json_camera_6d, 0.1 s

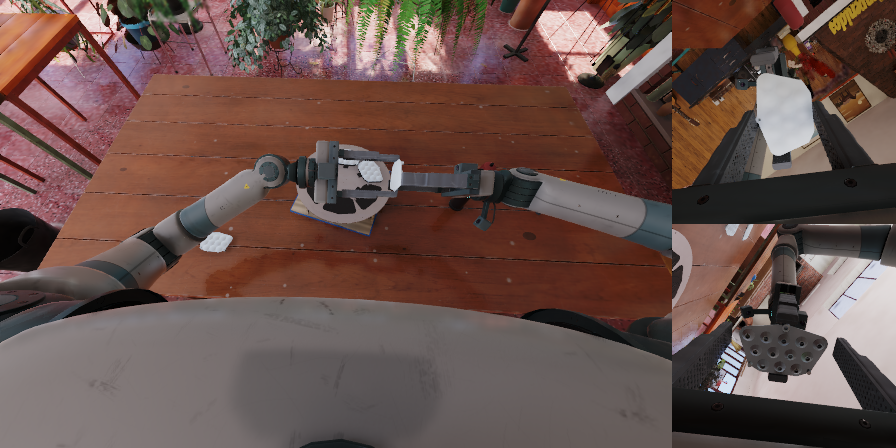R 139 -91 524, -100 -5 2, -2 7 -100, 120. L 122 -104 524, 100 5 -1, 4 -100 -8, 66. Base. Camera 704, 0 -43 -90
{"right": {"position": [0.139, -0.091, 0.524], "rotation": [-0.046, 0.996, 0.076, -0.020, 0.075, -0.997], "gripper": 0.120}, "left": {"position": [0.122, -0.104, 0.524], "rotation": [0.014, -0.075, 0.997, 0.045, -0.996, -0.076], "gripper": 0.066}, "base": [0.000, 0.000, 0.000]}

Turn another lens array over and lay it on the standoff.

{"right": {"position": [0.140, -0.091, 0.524], "rotation": [-0.045, 0.996, 0.077, -0.022, 0.076, -0.997], "gripper": 0.120}, "left": {"position": [0.120, -0.104, 0.524], "rotation": [0.014, -0.078, 0.997, 0.044, -0.996, -0.078], "gripper": 0.056}, "base": [0.000, 0.000, 0.000]}
